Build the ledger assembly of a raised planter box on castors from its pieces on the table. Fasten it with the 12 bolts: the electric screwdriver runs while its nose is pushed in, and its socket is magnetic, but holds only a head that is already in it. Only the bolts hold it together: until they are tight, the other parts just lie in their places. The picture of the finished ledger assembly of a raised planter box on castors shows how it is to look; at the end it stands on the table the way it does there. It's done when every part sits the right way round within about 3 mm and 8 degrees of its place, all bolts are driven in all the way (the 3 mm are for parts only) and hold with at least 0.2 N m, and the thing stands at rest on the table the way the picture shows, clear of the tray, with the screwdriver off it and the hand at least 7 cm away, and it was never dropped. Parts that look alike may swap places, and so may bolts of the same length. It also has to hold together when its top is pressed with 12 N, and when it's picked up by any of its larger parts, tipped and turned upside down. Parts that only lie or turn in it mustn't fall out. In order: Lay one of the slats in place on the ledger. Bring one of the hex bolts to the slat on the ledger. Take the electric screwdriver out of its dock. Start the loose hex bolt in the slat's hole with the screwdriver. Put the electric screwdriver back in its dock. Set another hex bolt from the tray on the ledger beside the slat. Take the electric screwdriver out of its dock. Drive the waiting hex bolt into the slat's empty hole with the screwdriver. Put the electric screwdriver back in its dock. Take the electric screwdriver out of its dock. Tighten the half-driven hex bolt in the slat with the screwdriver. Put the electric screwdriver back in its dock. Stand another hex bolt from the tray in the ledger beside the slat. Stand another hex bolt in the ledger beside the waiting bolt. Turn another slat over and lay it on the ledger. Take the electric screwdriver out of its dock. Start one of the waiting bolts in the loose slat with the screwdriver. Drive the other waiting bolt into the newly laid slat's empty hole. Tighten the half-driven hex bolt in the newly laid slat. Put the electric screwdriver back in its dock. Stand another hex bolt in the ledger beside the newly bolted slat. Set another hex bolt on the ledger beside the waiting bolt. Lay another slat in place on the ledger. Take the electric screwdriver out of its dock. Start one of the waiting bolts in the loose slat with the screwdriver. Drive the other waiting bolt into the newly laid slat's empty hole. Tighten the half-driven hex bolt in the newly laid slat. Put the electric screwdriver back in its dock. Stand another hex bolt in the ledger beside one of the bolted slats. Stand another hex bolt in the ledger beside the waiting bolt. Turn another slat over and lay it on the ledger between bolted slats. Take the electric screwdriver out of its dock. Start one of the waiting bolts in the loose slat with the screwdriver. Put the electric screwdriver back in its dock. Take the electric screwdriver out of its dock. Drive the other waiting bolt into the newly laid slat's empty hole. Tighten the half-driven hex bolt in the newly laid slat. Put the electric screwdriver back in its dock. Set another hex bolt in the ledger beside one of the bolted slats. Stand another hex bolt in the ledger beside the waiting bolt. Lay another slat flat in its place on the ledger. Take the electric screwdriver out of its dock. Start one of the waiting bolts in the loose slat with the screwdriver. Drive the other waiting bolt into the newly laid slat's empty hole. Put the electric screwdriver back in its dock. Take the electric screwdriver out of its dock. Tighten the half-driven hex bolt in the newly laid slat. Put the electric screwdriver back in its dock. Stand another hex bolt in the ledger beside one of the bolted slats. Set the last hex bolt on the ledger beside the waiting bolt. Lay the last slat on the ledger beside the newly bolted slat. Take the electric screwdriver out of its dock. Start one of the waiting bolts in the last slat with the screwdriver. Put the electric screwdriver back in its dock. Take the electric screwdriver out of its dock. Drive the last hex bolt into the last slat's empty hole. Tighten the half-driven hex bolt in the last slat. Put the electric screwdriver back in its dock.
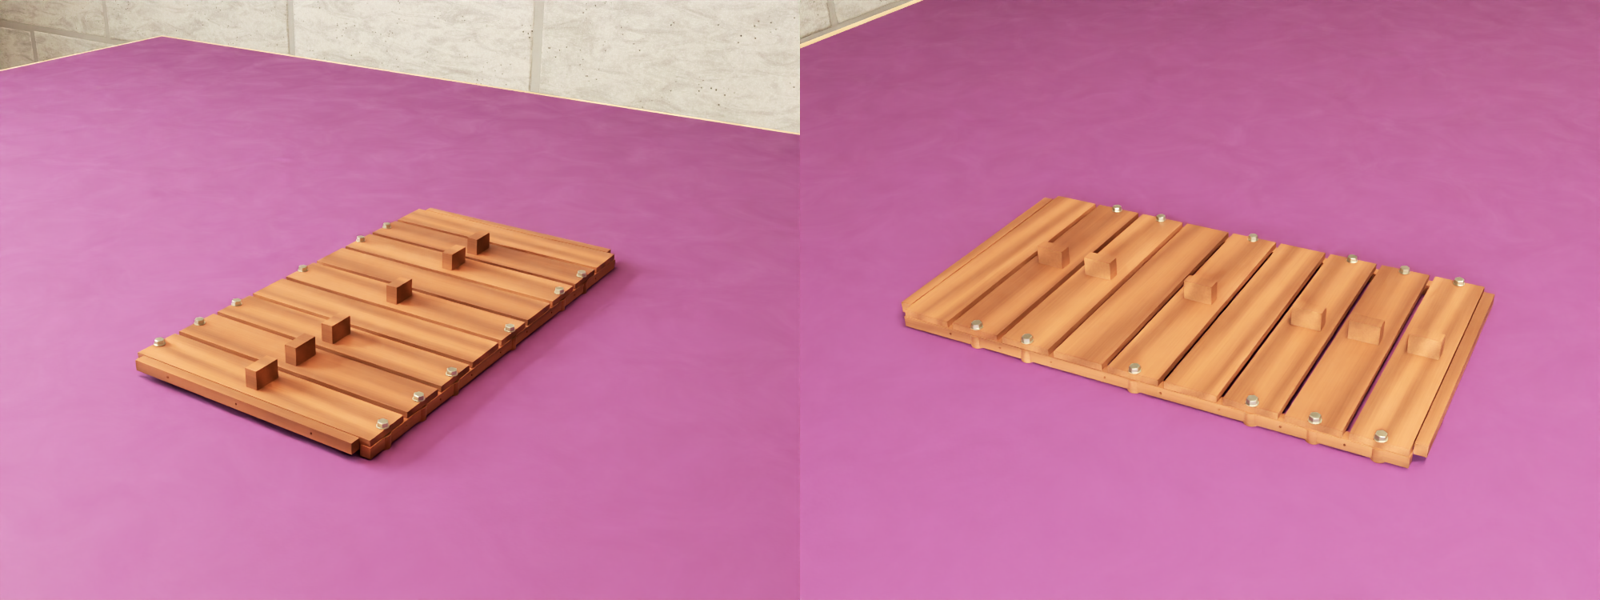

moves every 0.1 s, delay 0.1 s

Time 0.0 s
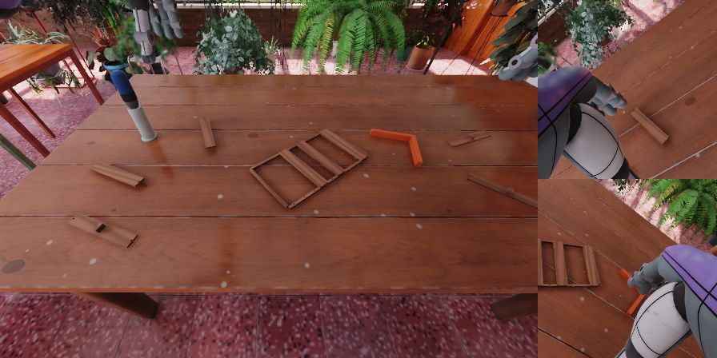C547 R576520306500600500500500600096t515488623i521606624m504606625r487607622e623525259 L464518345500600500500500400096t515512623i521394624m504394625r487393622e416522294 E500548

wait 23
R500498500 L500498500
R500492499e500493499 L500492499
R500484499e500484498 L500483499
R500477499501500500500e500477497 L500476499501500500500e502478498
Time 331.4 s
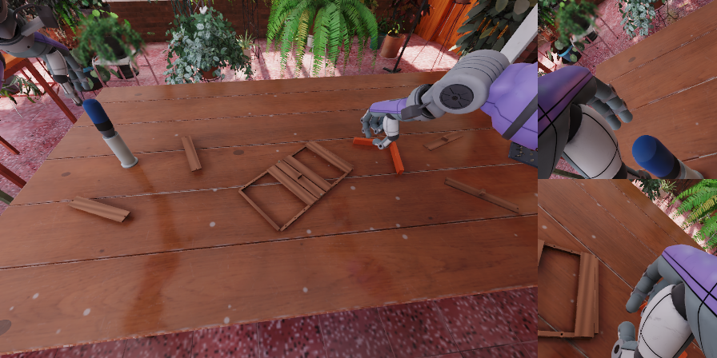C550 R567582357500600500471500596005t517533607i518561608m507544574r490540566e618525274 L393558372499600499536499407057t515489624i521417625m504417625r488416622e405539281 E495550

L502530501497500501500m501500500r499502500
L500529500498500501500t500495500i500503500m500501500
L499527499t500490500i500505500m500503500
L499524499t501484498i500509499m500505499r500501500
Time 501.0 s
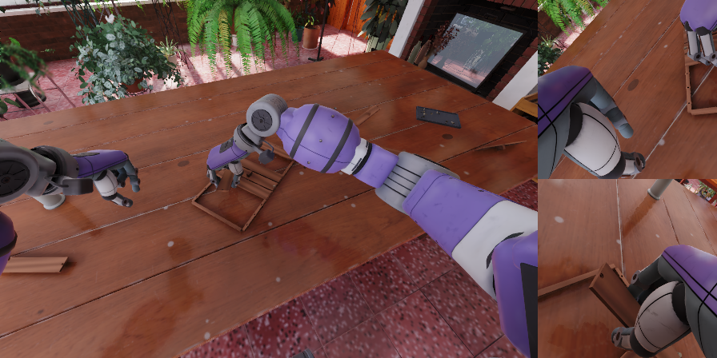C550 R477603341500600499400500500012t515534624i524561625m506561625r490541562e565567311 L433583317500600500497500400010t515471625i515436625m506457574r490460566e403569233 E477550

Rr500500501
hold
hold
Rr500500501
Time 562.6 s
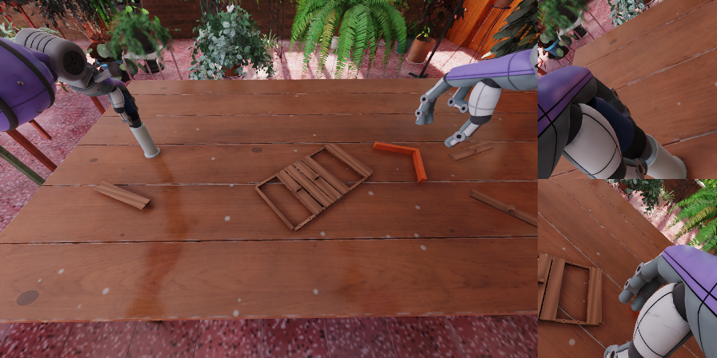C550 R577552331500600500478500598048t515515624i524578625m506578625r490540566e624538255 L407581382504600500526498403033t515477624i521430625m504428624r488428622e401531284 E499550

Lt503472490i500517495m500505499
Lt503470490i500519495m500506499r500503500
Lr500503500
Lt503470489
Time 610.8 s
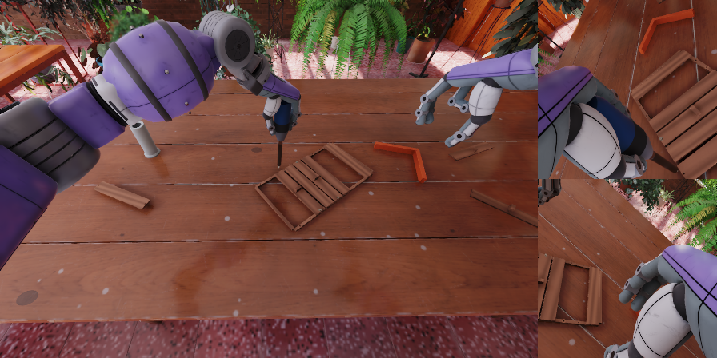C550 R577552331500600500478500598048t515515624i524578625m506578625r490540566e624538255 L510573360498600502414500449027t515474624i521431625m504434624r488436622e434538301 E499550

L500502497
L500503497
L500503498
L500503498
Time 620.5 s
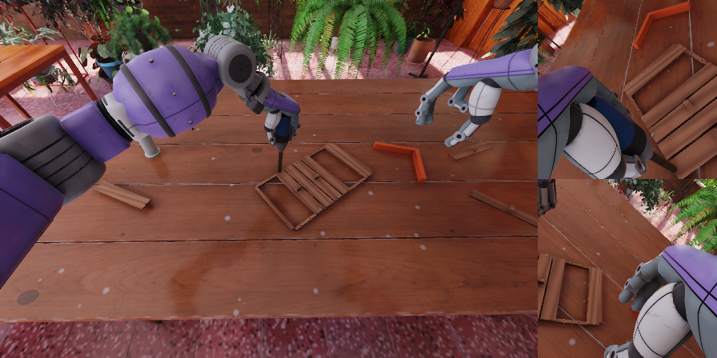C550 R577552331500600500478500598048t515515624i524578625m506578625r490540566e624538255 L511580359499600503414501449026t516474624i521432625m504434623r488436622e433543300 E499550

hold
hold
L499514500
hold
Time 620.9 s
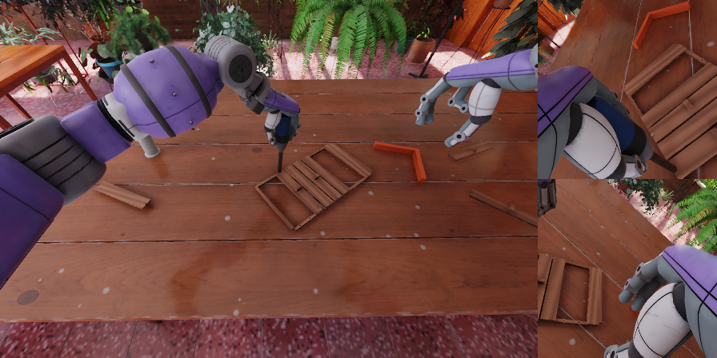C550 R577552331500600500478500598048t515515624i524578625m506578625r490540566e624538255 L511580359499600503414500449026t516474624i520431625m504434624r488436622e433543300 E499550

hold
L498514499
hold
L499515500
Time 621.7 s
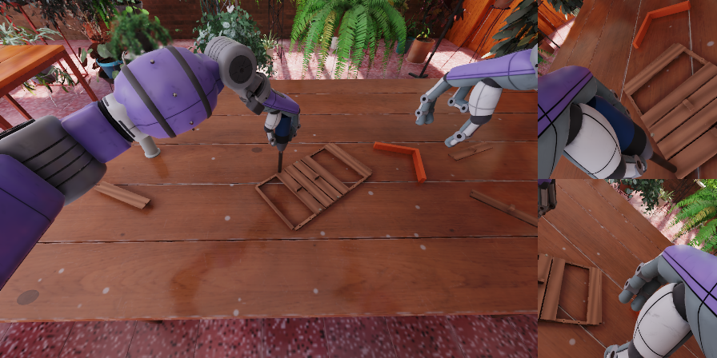C550 R577552331500600500478500598048t515515624i524578625m506578625r490540566e624538255 L511581359499600503414500449026t516474624i520432625m504434624r488436622e434543300 E499550

hold
L499514500
L499514500
hold
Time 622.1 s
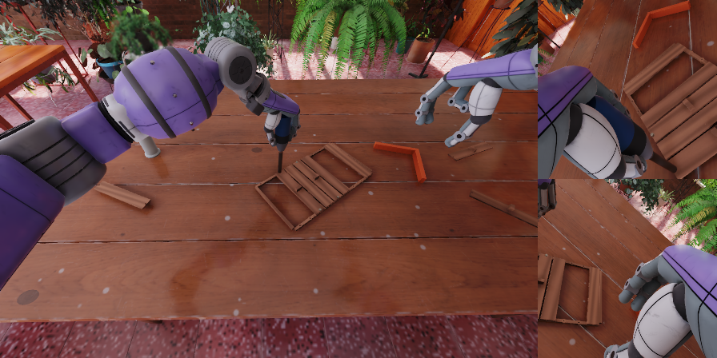C550 R577552331500600500478500598048t515515624i524578625m506578625r490540566e624538255 L511581359499600503414500449026t516474624i520432625m504434624r488436622e433543300 E499550

hold
hold
hold
hold
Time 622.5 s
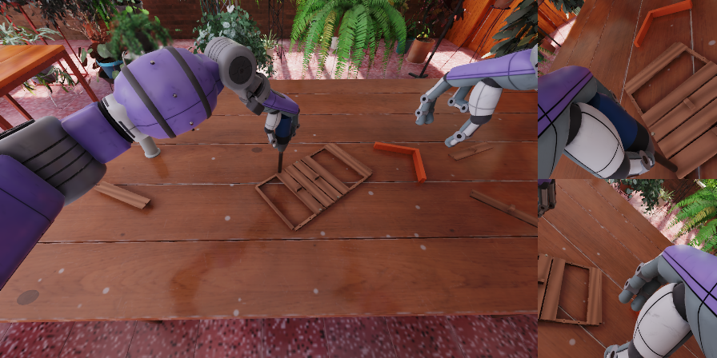C550 R577552331500600500478500598048t515515624i524578625m506578625r490540566e624538255 L510581359499600503415500448025t525474624i518431625m504436623r488436622e434543300 E499550

hold
L499506500
L500499500
L505498497502500505500i501519494
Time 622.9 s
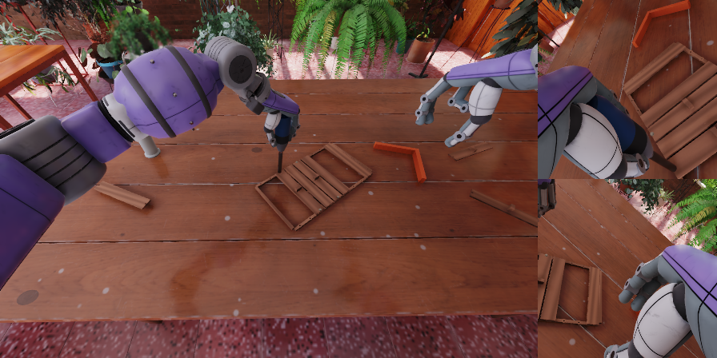C550 R577552331500600500478500598048t515515624i524578625m506578625r490540566e624538255 L510580359498600502414500449027t518474624i520431625m504434624r488436622e434543300 E499550

L511501493506500510500
L517504490508500514500m500505498
L520506488508500516500i499519494
L521507487508500517500
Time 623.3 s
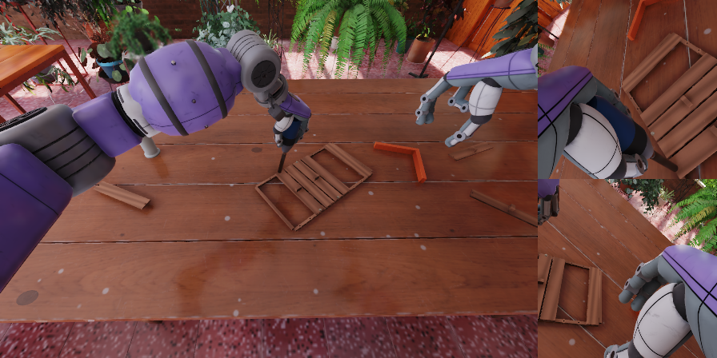C550 R577552331500600500478500598048t515515624i524578625m506578625r490540566e624538255 L515580356483598511415491448026t517474624i522431625m504434624r488436622e438540302 E499550

L521508488509501517500t504471489
L518508490508500515500
L515507492507500513500
L508502495504500507500t504470489
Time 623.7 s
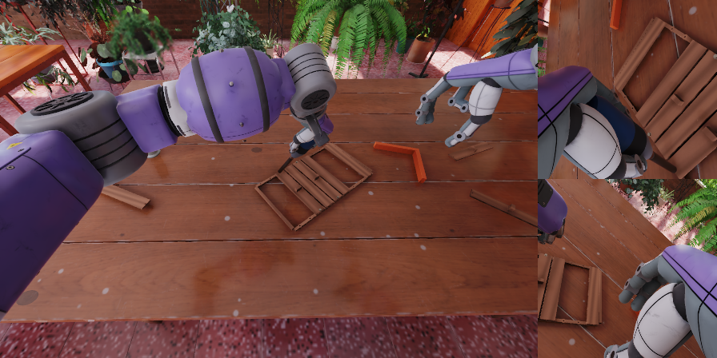C550 R577552331500600500478500598048t515515624i524578625m506578625r490540566e624538255 L523582352461589522419478446027t516474624i521431625m504434624r488436622e450537304 E499550

L502496499
L495490503498500495500t504470489
L489486506495500490500
L485483511492500487500
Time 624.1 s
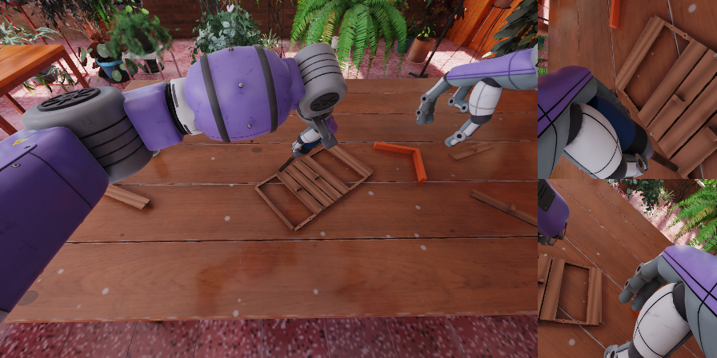C550 R577552331500600500478500598048t515515624i524578625m506578625r490540566e624538255 L522580352461589523419478446027t518474624i521431625m504434624r488436622e452536305 E499550

L483480515491500484500e475497498
L482484515491500483500
L480491512491500484500
L480495510491500485500
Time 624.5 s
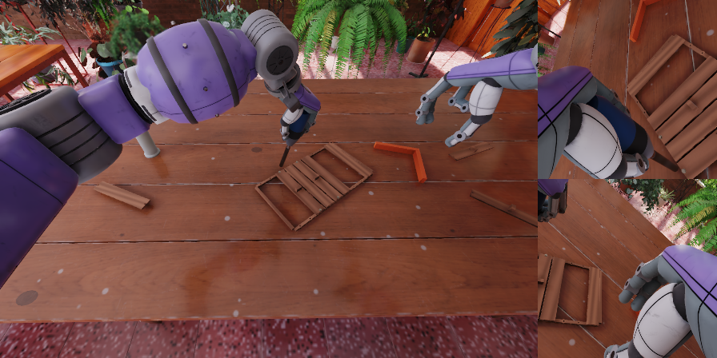C550 R577552331500600500478500598048t515515624i524578625m506578625r490540566e624538255 L516574357483598511415491448026t518474624i521431625m504434624r488436622e442535303 E499550

L483497509493500487500
L490498505496500492500
hold
L500499500t503470489
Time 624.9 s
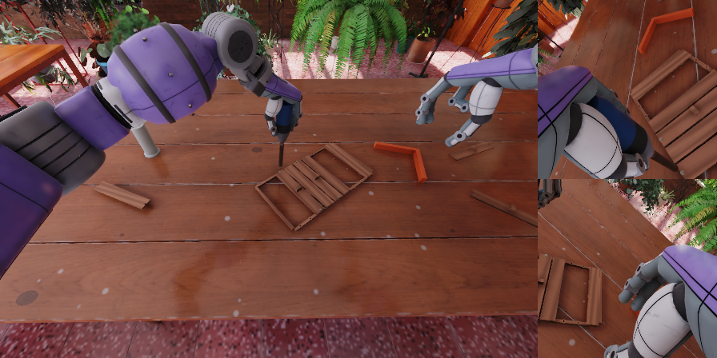C550 R577551331500600500478500598048t515515624i524578625m506578625r490540566e624538255 L511573360498600502414500449026t518474624i521431625m504434624r488436622e435539301 E499550

hold
hold
Lt504470489
hold
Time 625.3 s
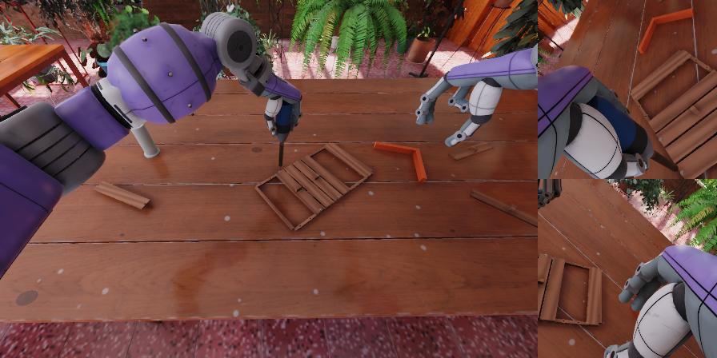C550 R577552331500600500478500598048t515515624i524578625m506578625r490540566e624538255 L511573360498600502414499449026t518474624i521431625m504434624r488436622e435539301 E499550

L500497500
L500494500
Li499520494
L501500501500500501500
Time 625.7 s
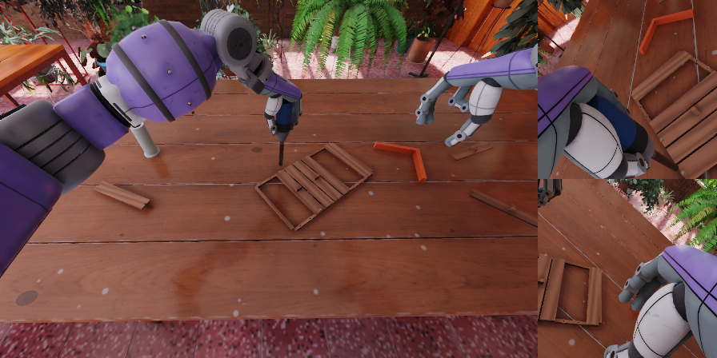C550 R577552331500600500478500598048t515515624i524578625m506578625r490540566e624538255 L511572360498600502414499449026t519474624i521431625m504435624r488436622e435539301 E499550

L502503501
L501501501t502471489
hold
hold
hold
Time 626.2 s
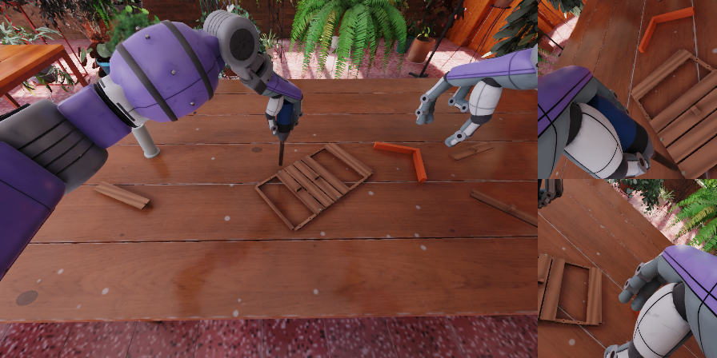C550 R577552331500600500478500598048t515515624i524578625m506578625r490540566e624538255 L511573360497600502414499449026t520474624i520430625m504435624r488436622e436539301 E499550

hold
L500500499t501471489
L499504497
L499508496
L498509497
L498508498
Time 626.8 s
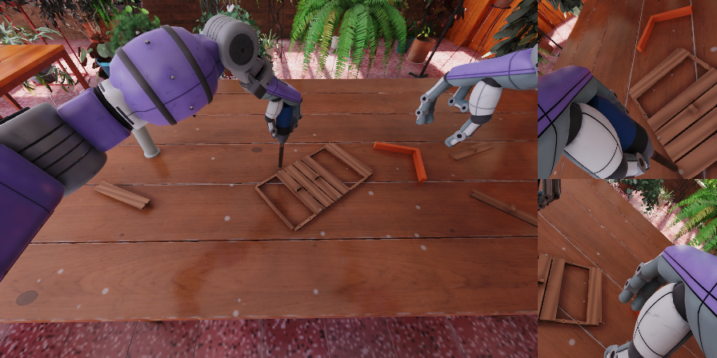C550 R577552331500600500478500598048t515515624i524578625m506578625r490540566e624538255 L511574359497600502414499449026t519474624i520431625m504435624r488436622e435540301 E499550

hold
hold
hold
hold
hold
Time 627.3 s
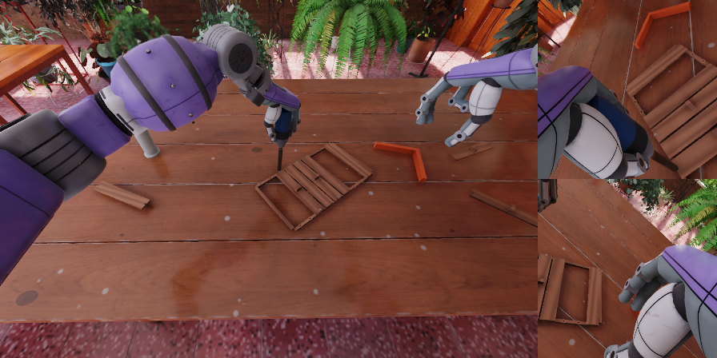C550 R577552331500600500478500598048t515515624i524578625m506578625r490540566e624538255 L510577359497600502414499449026t519474624i520431625m504435624r488436622e434541300 E499550

L501500500
L501502500
L501505499
L500506499
L500506500
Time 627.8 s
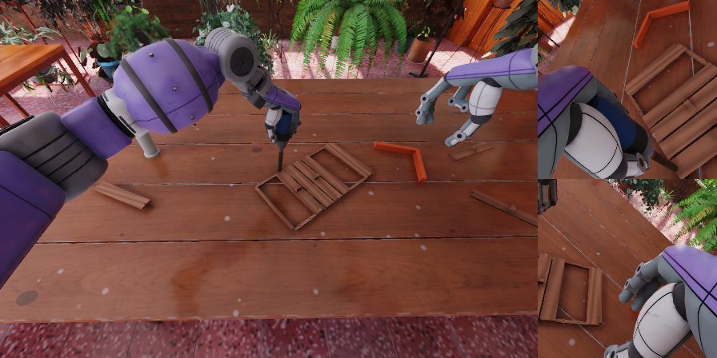C550 R577552331500600500478500598048t515515624i524578625m506578625r490540566e624538255 L511579359497600502414499449026t519474624i520431625m504435624r488436622e434542300 E499550

L499507500m501504499
L499509500t501471489
L499510500
L500509500
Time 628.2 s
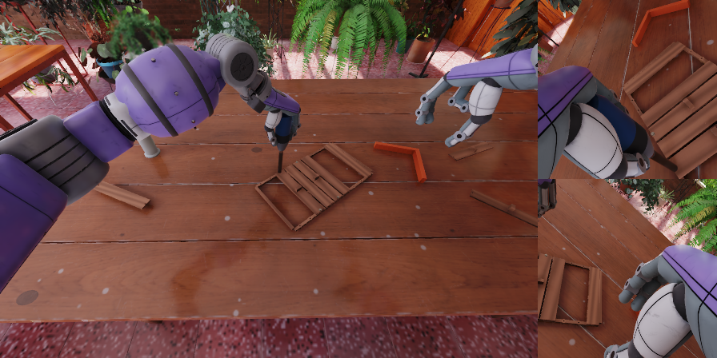C550 R577552331500600500478500598048t515515624i524578625m506578625r490540566e624538255 L511580359497600502414499449026t520474624i520431625m504435624r488436622e434543300 E499550

L500509500t498471489
L500511499t491471489m500501499
L499512500t487472489
Li501518494
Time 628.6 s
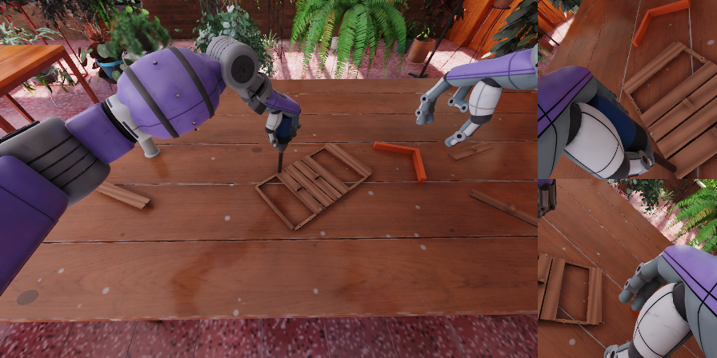C550 R577551331500600500478500598048t515515624i524578625m506578625r490540566e624538255 L511581359498600502414499448026t522474624i519431625m504435624r488436622e434544300 E499550

L498513501t498470489m500504498
L498514501500500501500
hold
Lm500504499
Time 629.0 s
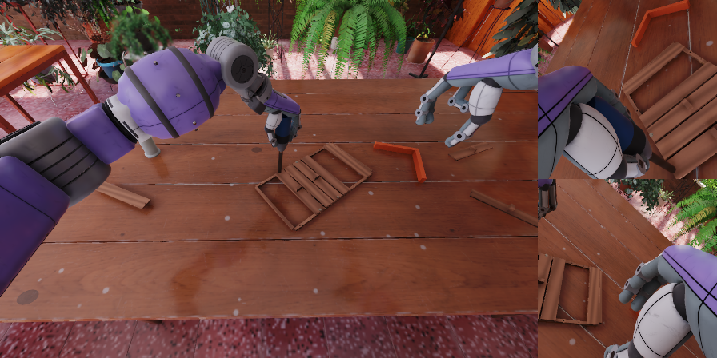C550 R577551331500600500478500598048t515515624i524578625m506578625r490540566e624538255 L511581359498600502414499449027t518475624i521432625m504434623r488436622e435544301 E499550

hold
hold
hold
L498514501
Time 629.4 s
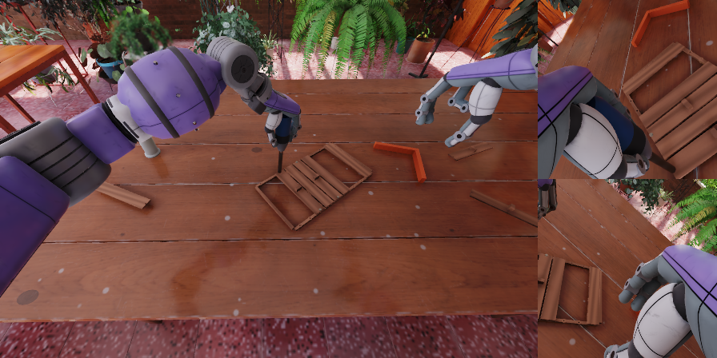C550 R577551331500600500478500598048t515515624i524578625m506578625r490540566e624538255 L511581359498600502414499449027t518475624i521432625m504434623r488436622e435544301 E499550

hold
hold
hold
hold
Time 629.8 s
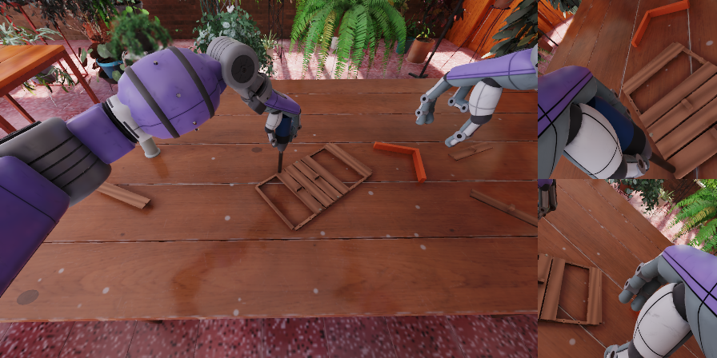C550 R577551331500600500478500598048t515515624i524578625m506578625r490540566e624538255 L511581359498600502414499449027t518475624i521432625m504434623r488436622e435544301 E499550

hold
hold
hold
hold
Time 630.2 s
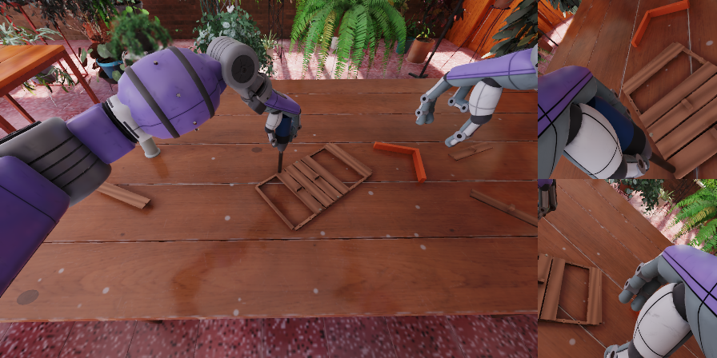C550 R577551331500600500478500598048t515515624i524578625m506578625r490540566e624538255 L511581359498600502414499449027t518475624i521432625m504434623r488436622e435544301 E499550

hold
hold
hold
hold
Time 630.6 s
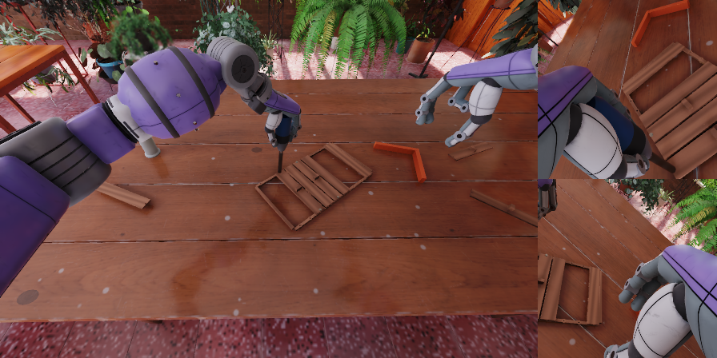C550 R577551331500600500478500598048t515515624i524578625m506578625r490540566e624538255 L511581359498600502414499449027t518475624i521432625m504434623r488436622e435544301 E499550

hold
hold
Le522549487
L498510501
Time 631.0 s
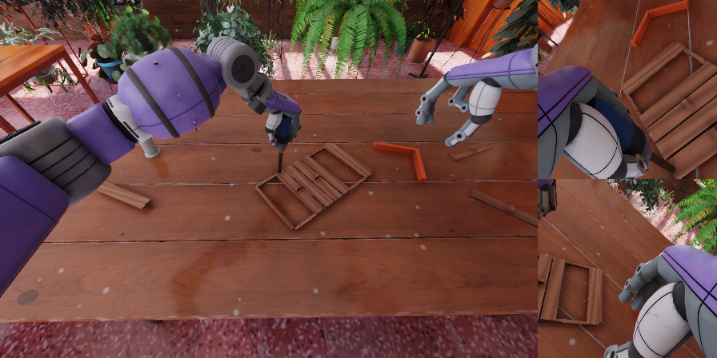C550 R577551331500600500478500598048t515515624i524578625m506578625r490540566e624538255 L511581359498600502414499449027t518475624i521432625m504434623r488436622e435544301 E499550

L496502502
L502498500502500503500
L509499495505500508500
L515503491507500513500m500505498
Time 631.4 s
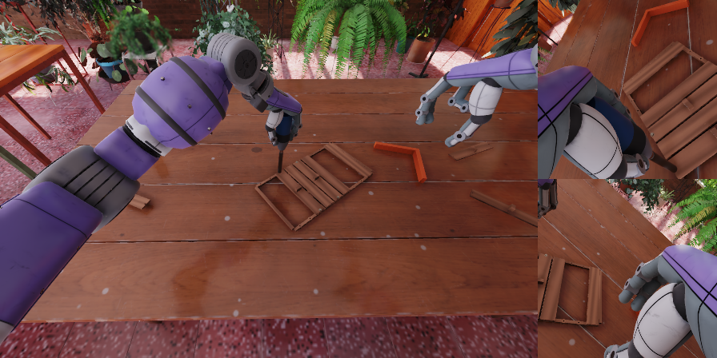C550 R577552331500600500478500598048t515515624i524578625m506578625r490540566e624538255 L512580358495600503414497449027t518474624i521432625m504434624r488436622e441554298 E499550

L519505490509500515500t500471489
L520506489510500516500
L520506489510500517500
L519507490509500516500
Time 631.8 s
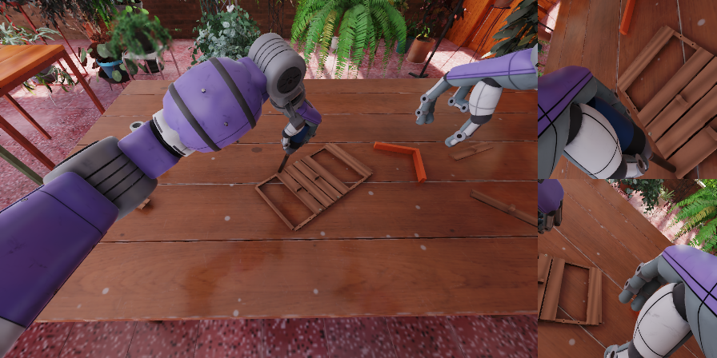C550 R577552331500600500478500598048t515515624i524578625m506578625r490540566e624538255 L518581355476596513416486448027t518474624i521432625m504434624r488436622e448551300 E499550

L516507492508500514500
L511504494506500510500
L504498497
L497492502500501498500
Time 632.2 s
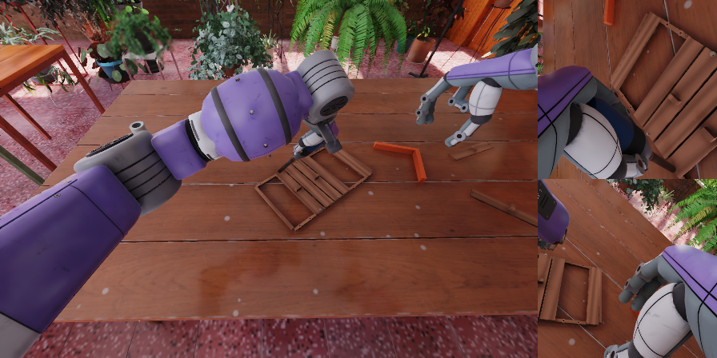C550 R577552331500600500478500598048t515515624i524578625m506578625r490540566e624538255 L524583351456587523420474445027t518474624i521431625m503433624r488436622e457549301 E499550

L491487506497501492500i499519494
L487483509494500487500
L484480513492500485500
L483481515491500484500
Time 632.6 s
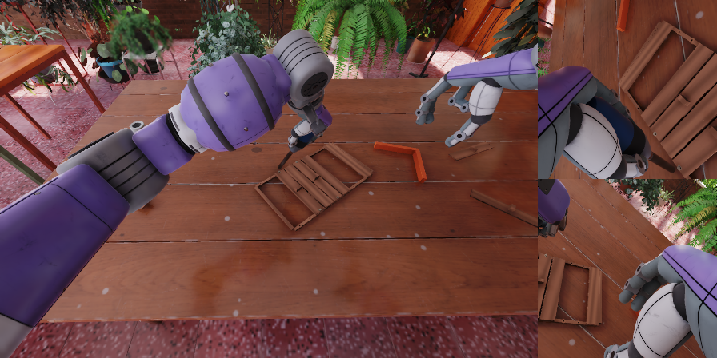C550 R577552331500600500478500598048t515515624i524578625m506578625r490540566e624538255 L520577354468593519417482447027t517474624i521431625m503433624r488436622e453549301 E499550

L481487514490500484500
L481494511491500485500t502471489
L483497510492500486500
L487498507495500490500m501506498
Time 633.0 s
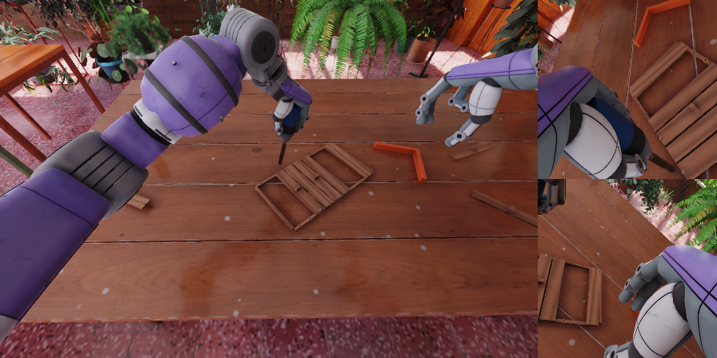C550 R577552331500600500478500598048t515515624i524578625m506578625r490540566e624538255 L513573359491599505414495449027t517474624i521431625m503433624r488436622e445549300 E499550

hold
hold
L501499499500500500500
L500499500
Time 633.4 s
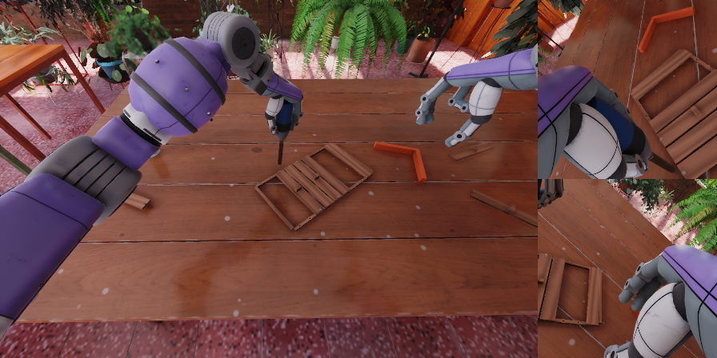C550 R577552331500600500478500598048t515515624i524578625m506578625r490540566e624538255 L511573360497600502414498449027t517474624i521431625m504433624r488436622e443551300 E499550

hold
L500498499
L503495495
L507493491t503471489
